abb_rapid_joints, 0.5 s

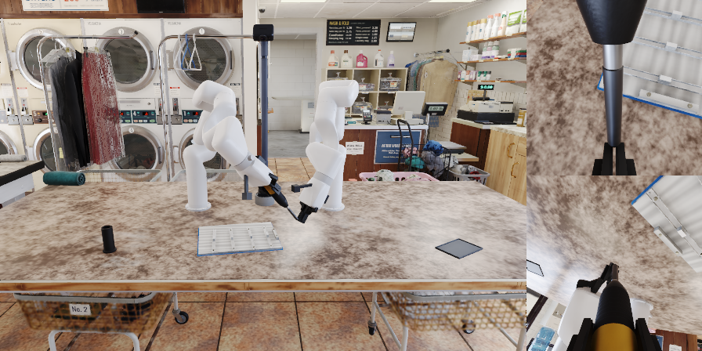R joints 61 29 -50 95 63 89 33, 501 21 239, -34 60 -72, -64 -71 -29, 36. L joints 0 -5 23 150 67 24 -102, 440 146 106, 22 -47 -85, -90 -43 0, 2. Camera 1715 -6 627, -96 0 -27, 0 100 0
T_ROB_R: MoveAbsJ [61.5,28.6,-50.0,94.8,62.7,89.1,33.1], vmax, fine, tool0;
T_ROB_R: g_MoveTo 35.9;
T_ROB_L: MoveAbsJ [-0.4,-4.9,23.1,150.1,67.2,24.3,-101.9], vmax, fine, tool0;
T_ROB_L: g_MoveTo 2.0;

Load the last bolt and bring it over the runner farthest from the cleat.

T_ROB_R: MoveAbsJ [64.0,26.8,-51.7,98.1,63.9,86.1,53.6], vmax, fine, tool0;
T_ROB_R: g_MoveTo 1.1;
T_ROB_L: MoveAbsJ [-0.4,-5.0,23.1,150.1,67.5,24.4,-102.2], vmax, fine, tool0;
T_ROB_L: g_MoveTo 0.0;
